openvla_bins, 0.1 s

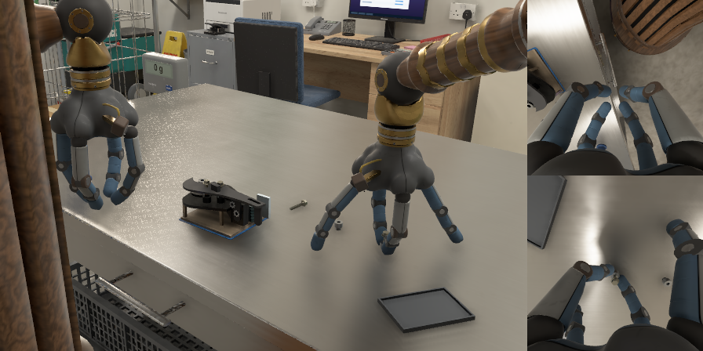R 210 112 971, -1 93 37, -10 -37 92, 11, tips 0 -16 178, 119 0 175, 0 15 179, -127 0 173. L -267 29 937, -1 93 37, -18 36 -91, 29, tips 0 24 179, 24 0 179, 0 -24 179, -23 1 179. Base. Camera 488, 1 -93 -37

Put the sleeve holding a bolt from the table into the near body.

128 126 127 128 128 128 0 128 128 128 128 128 128 128 128 128 128 128 128 128 128 128 128 128 128 37 128 128 128 128 128 128 128 128 128 128 128 128 128 128 128
